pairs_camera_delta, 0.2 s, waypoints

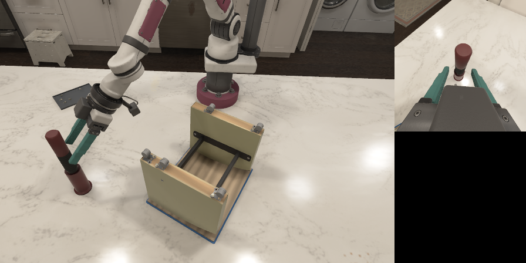R -296 42 570, -62 72 31, -46 -65 60, 56. Camera 610, 4 -69 -72

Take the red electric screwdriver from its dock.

position x=-10 y=+14 z=+9
